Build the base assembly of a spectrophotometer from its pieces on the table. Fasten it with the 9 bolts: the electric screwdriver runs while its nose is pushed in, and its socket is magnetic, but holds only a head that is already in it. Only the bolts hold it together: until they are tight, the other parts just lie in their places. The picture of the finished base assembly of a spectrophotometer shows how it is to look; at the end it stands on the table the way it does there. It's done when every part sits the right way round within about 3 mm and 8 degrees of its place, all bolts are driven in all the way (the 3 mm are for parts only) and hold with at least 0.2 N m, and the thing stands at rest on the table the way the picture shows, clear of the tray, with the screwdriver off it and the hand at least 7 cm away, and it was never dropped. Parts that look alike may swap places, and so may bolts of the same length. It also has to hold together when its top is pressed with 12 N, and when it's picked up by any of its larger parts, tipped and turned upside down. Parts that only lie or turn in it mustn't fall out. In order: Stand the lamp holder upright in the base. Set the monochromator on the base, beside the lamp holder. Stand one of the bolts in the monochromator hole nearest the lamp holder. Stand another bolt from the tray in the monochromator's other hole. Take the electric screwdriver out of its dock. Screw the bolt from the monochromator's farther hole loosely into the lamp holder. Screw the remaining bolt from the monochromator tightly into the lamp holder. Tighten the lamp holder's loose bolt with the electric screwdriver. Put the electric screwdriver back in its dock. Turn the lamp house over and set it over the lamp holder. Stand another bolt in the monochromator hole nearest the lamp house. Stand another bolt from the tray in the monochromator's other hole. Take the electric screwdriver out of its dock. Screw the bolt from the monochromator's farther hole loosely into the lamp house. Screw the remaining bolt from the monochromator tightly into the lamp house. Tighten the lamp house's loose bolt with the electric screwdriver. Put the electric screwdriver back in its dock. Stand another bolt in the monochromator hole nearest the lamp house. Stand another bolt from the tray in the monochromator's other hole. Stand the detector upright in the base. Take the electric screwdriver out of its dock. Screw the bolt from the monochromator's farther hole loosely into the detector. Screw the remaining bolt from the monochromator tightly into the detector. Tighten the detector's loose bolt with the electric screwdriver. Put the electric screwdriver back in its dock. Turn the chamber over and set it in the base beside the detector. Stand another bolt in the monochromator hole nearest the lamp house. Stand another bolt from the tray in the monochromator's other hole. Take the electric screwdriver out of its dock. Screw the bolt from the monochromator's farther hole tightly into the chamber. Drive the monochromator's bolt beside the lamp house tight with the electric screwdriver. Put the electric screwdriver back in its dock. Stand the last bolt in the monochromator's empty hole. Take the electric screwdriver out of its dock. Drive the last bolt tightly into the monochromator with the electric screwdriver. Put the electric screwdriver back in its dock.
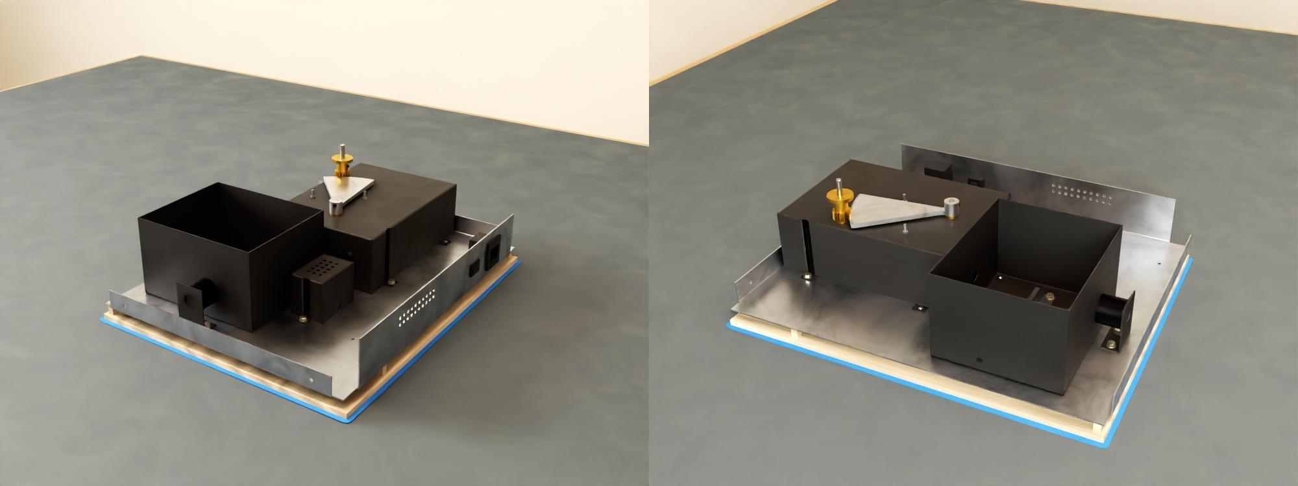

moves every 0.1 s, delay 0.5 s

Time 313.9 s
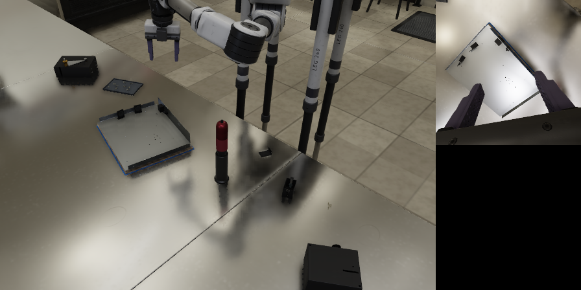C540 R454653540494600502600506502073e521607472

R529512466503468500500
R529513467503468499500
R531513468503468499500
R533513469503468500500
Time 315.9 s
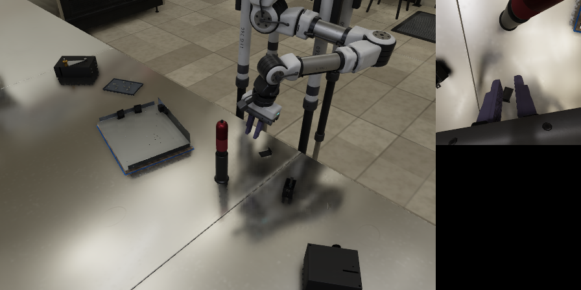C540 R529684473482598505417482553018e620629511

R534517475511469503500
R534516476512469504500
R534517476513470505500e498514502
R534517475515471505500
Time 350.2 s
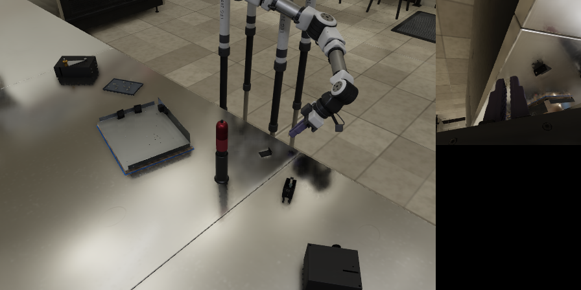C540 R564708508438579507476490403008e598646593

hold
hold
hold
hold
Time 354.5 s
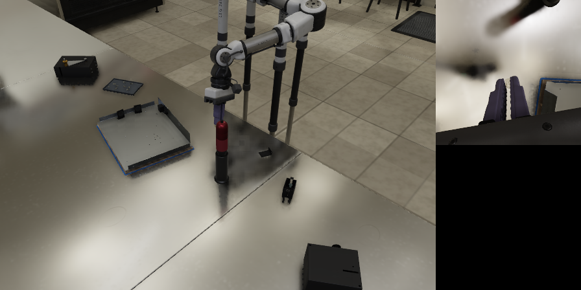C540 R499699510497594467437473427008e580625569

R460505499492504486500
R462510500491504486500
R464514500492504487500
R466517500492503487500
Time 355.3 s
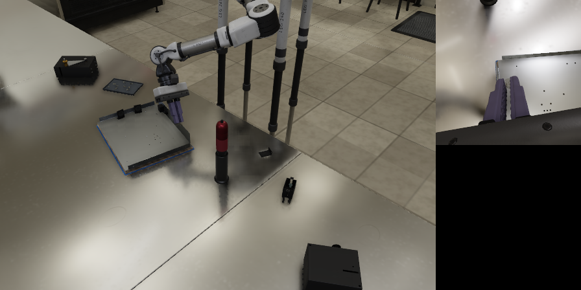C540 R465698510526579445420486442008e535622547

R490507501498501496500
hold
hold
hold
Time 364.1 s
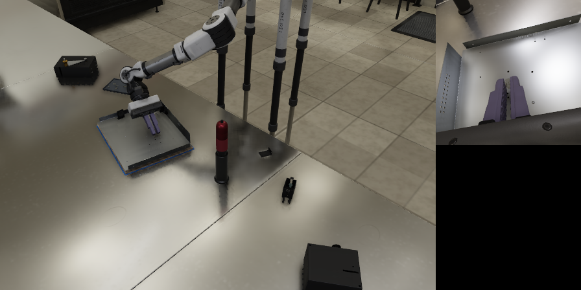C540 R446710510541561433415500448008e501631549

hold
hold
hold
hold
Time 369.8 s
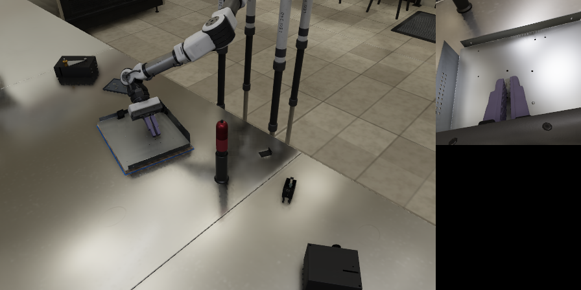C540 R446711509541561433415500448008e501632549

hold
hold
hold
hold
hold
hold
hold
hold
hold
hold
R499500500
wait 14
R500501500
R500503500
R500504500
R500504500
R500500500
hold
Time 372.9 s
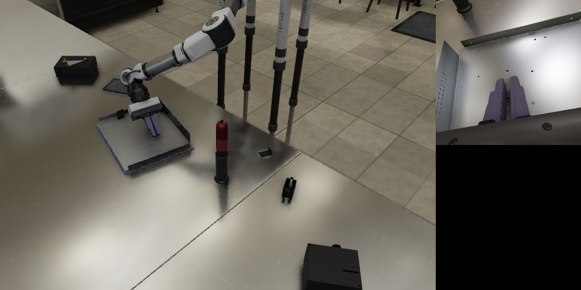C540 R446711509541561433415500448008e501632549

hold
hold
hold
hold
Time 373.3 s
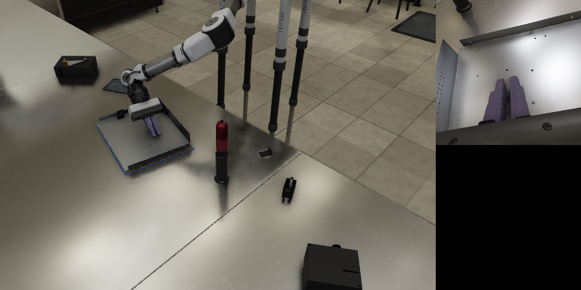C540 R446712509542561432415500448008e501633550

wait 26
R500500500500500500514
R500500500500500500508
hold
hold
hold
hold
hold
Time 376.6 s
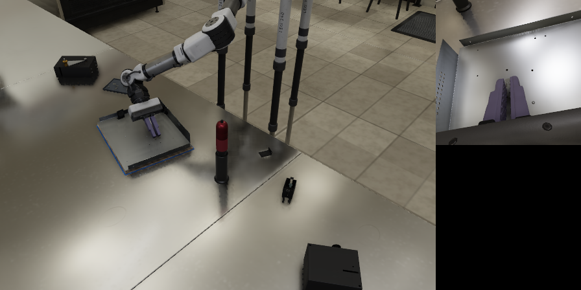C540 R446712509541561433415500448008e501633550

hold
hold
hold
hold
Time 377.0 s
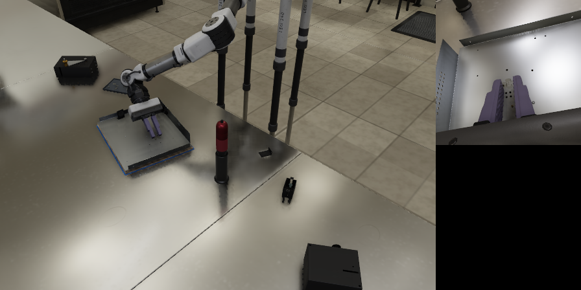C540 R446712509541561433415500448016e501633550

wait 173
R499499501
R498496503
R497491505
R497485506
R498478505
R498474504
R499472501
R499476500
R499482500
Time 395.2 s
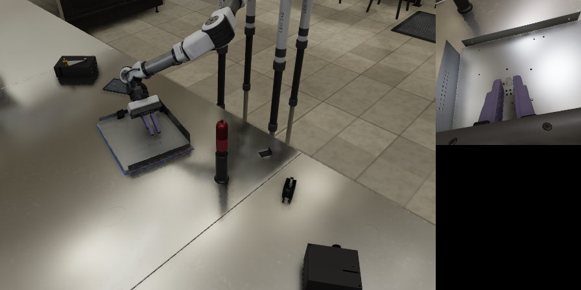C540 R445709511541561433415500448016e501632549

R499490501
R500496500
R500499500
hold
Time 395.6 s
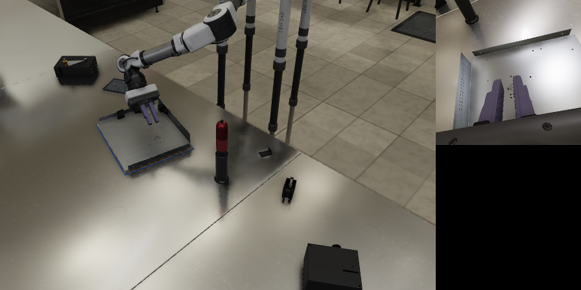C540 R444698512541561432415500448016e502626548

hold
hold
hold
hold
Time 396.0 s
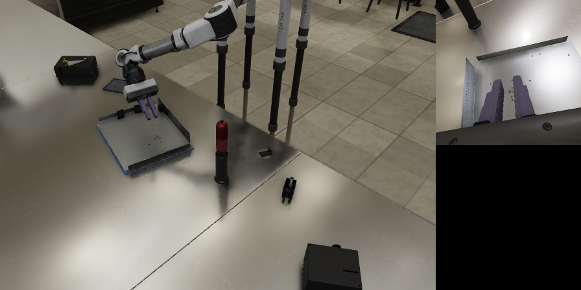C540 R444694512541561433415500448016e503623548

hold
B500499500
B501495500
B502490500
B502484500
B503478500
B504473500
B504469500
B504466500
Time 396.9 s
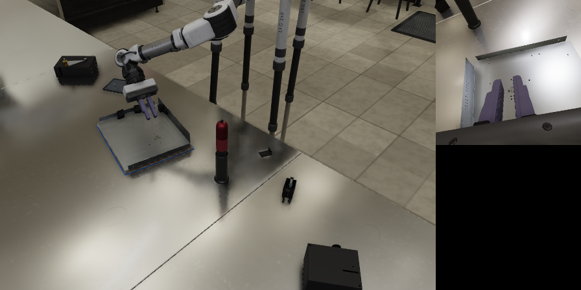C540 R443694513541561433415500448016e502623548

B505463500
B506461500
B506459500
B506458500
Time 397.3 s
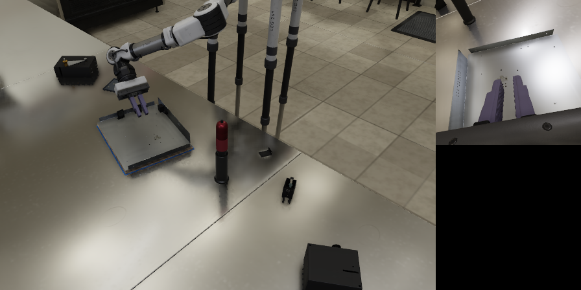C540 R435694516541561433415500448016e494623552

B506459500
B506460500
B505461500
B505464500
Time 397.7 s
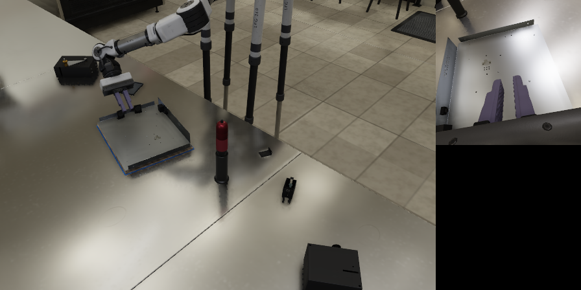C540 R419694524541561433415500448016e479623559

B504467500
B504471500
B504476500
B503481500
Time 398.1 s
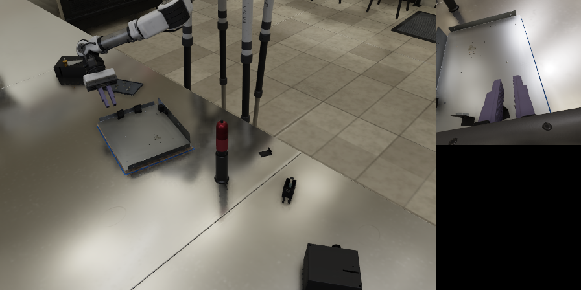C540 R402694532541561433415500448016e463623567

B502486500
B501491500
hold
hold
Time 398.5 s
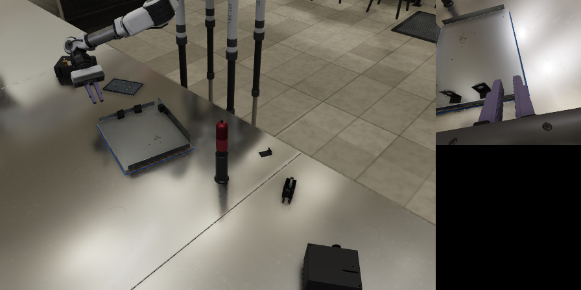C540 R389694538542561433415500448016e449623573

hold
hold
hold
hold
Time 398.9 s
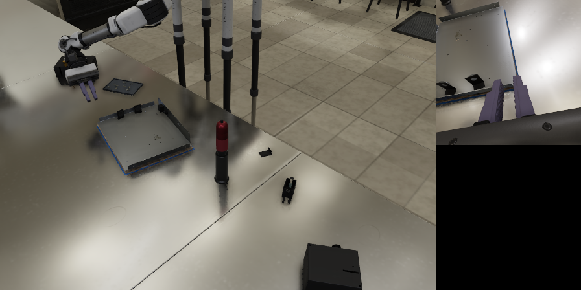C540 R384694540542561433415500448016e443623576

hold
hold
hold
hold
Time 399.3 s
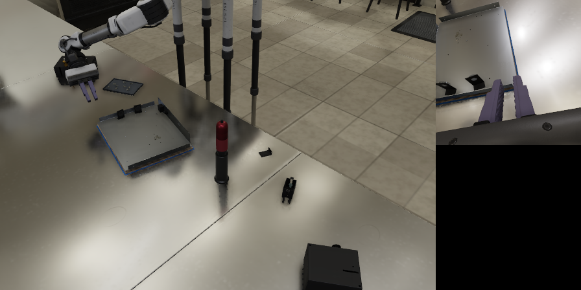C540 R385694540541561433415500448016e443623576

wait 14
R500500501
R498499505502500500500
R495497511504501501540e497492500
R490495521507502502540
R485494530510502503540e495487501
R483493537512503504540e492483502
R482494542512503504540
R482496544513504504540e491491503
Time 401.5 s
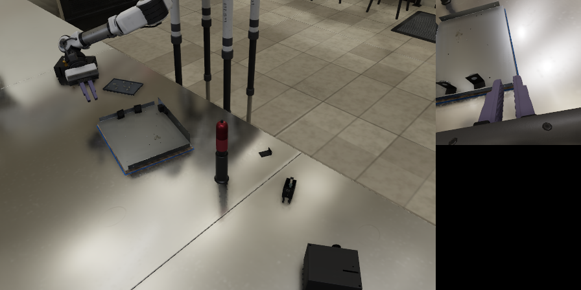C540 R384694541541561433415500448016e443623576

R481496544513504504540e489487504
R480495543512504503540
R481495542511504503540
R482498542511504504540
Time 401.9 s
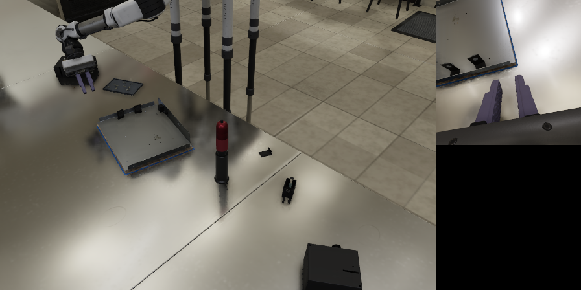C540 R378691553536572441413503451028e441616577

R483499541511504504533
R482499541511504504500
R480500543511504504500
R480501543510504504500
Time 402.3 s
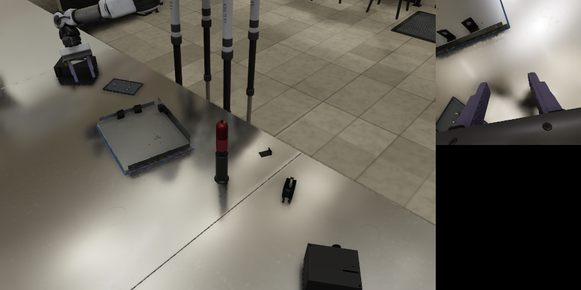C540 R369689572528584453410507458056e436613578

R481500542510505504500
R481500542510505504500
R480501542510505505500
R480501542510505505500
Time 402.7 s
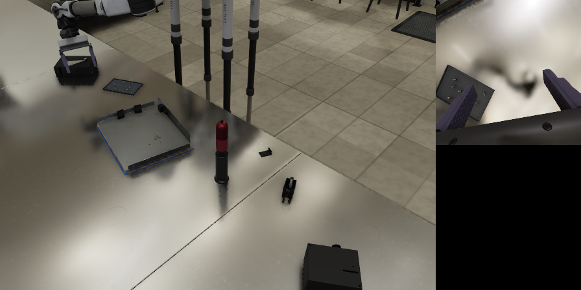C540 R361689591520592466407507465096e432616579

R480502541509504505500
R481507540509504505500
R483512539509504505500
R487517531507504504500
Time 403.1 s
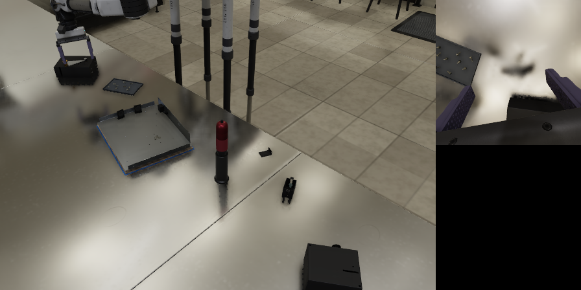C540 R352689609512597479404506472102e425620582

R491520522505503503500
R494518512
R497514505
R500508501501500500500
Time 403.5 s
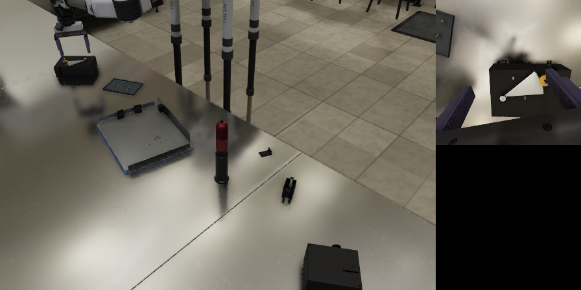C540 R344690627504600492402502480102e418625585

hold
hold
hold
hold
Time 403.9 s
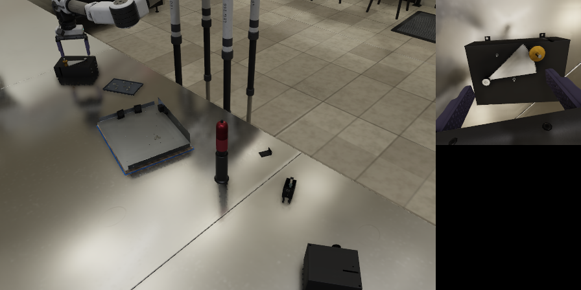C540 R339698638500600500401500484102e414631588

hold
hold
hold
hold
hold
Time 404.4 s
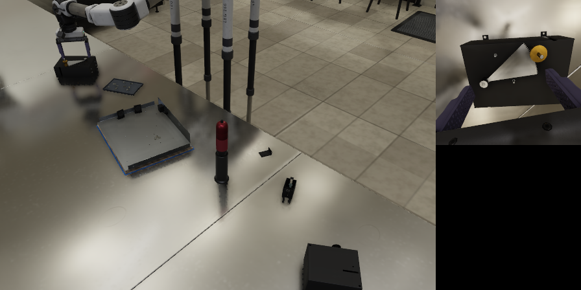C540 R339700638500600501401500484102e414632588

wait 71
R500503500
R500506499499500500500
R500508499499500499500
R501509499
R501508500
hold
R500502500
hold
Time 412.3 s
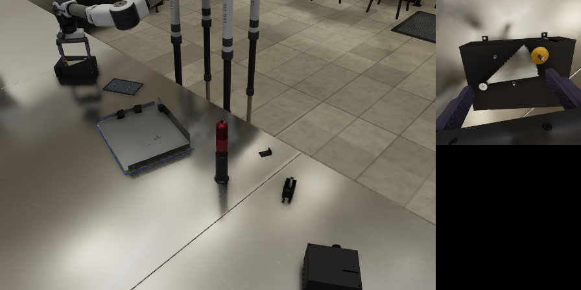C540 R339701638500600500401500484102e414633589

hold
hold
hold
hold
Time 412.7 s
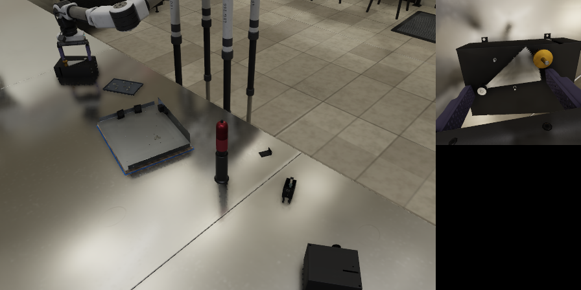C540 R339704637500600500401500484102e414634589

hold
hold
hold
R500501500
R500502500e501505500
R500502500
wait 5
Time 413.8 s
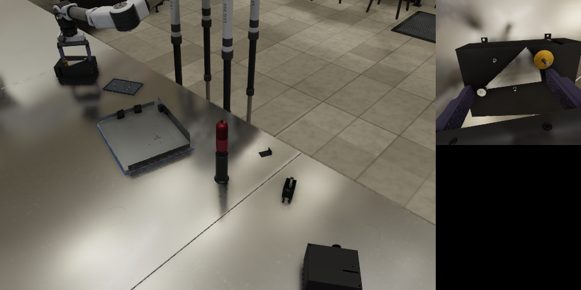C540 R339705637500600500401500484102e414635589

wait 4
R500500500500500500460
R500500500500500500460
R500500500500500500460
hold
R500500500500500500460
R501500500500500500490
R500500500500500500490
R500500500500500500490
hold
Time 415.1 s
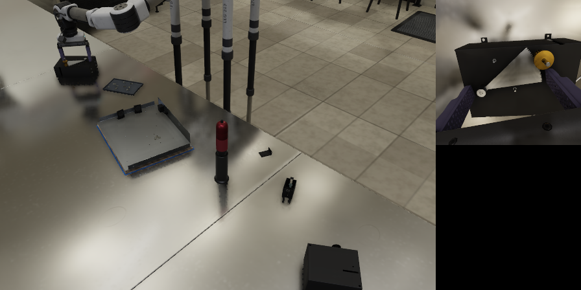C540 R339705637500600500401500484102e414635589

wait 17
R500498500
R500495500
R500491500
R501488500
R501488500
R500490500
R499494500
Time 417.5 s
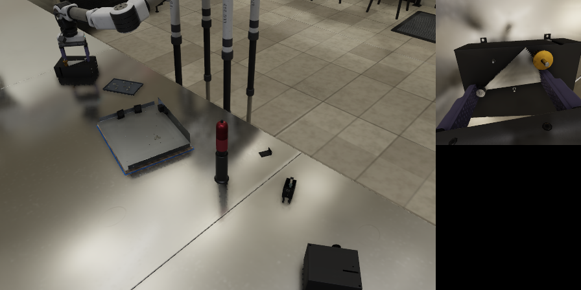C540 R339705637500600500401500484088e414635589

hold
hold
hold
hold
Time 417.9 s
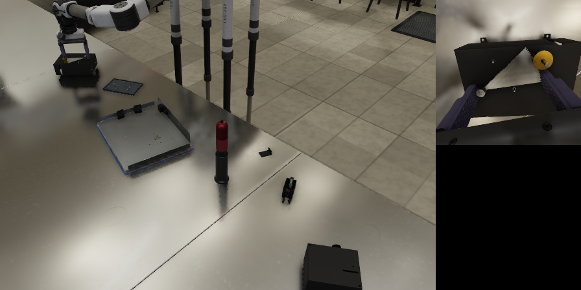C540 R339701637500600500401500484088e415633589

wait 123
R502498498
R505497494500502500500
R509495487500504500500
R515492479500505500500
R520490473500507500500
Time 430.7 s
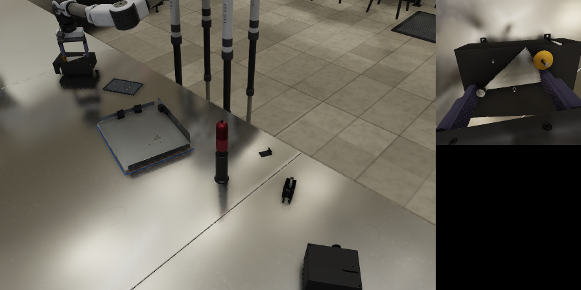C540 R339700637500600500401500484088e414633589

R523490469500508500500
R525490468500508500500
R526491468500509500500
R526491468500509500500
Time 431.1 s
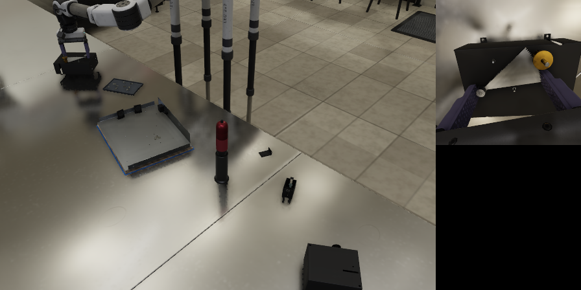C540 R342699633500600500401500488088e417632587

R525491467500508500500
R525492466500508500500
R525494466500509500500
R525495466500509500500
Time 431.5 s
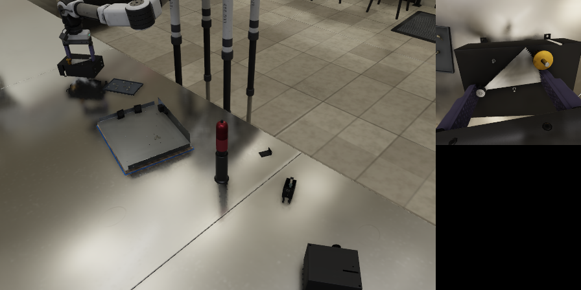C540 R351695622500600500400500498088e431629580

R525494465500508500500e533497497
R524493465500508500500
R524493466500509500500
R524493466499509500500
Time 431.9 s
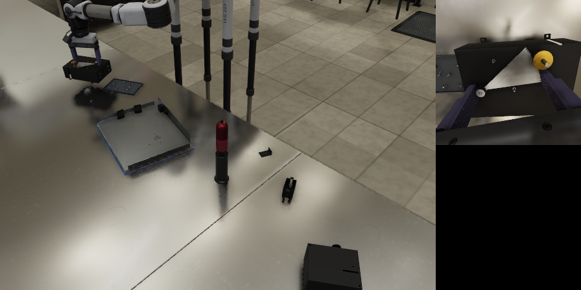C540 R364692605500600500401500513088e447626575

R525495466500508500500
R525495466500508500500
R525494467500509500500
R524494468500509500500
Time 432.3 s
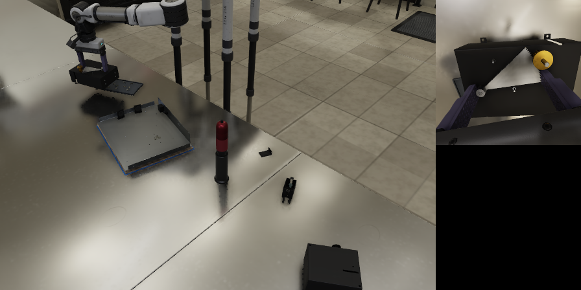C540 R375690590500600500404500527088e462624574

R524493467500508500500
R524493467499508500500
R525495467499508500500
R525498468500508500500
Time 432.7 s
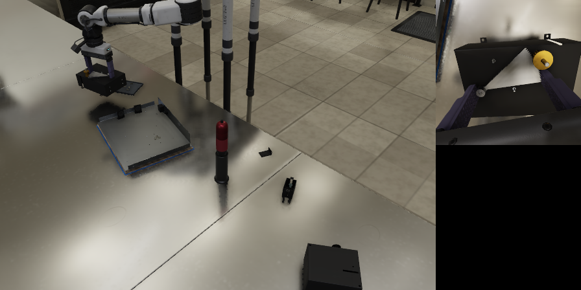C540 R386688576500600500408500539088e475622575

R525500468500509500500
R525500468500509500500
R525500468500508500500
R525501468500508500500
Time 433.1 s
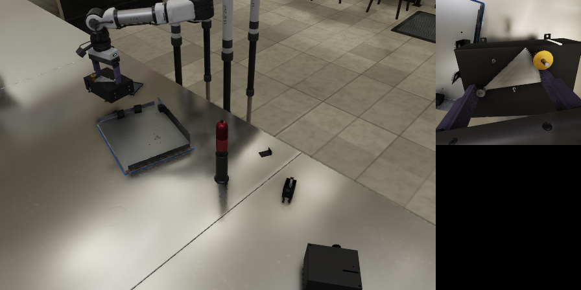C540 R397686561499600499414500551088e485620577

R524502468500509500500
R522504469500508500500
R520507471499507500500
R517508476499506500500
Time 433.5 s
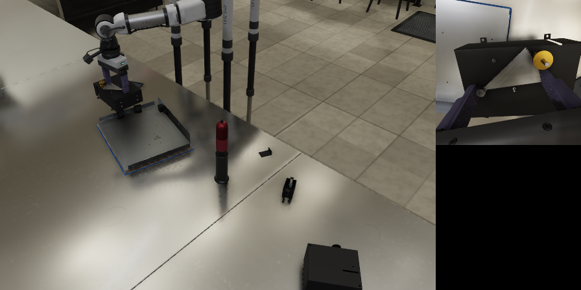C540 R408686547499600500422500562088e492620579

R512506484500504500500
R507503492500502500500
hold
hold
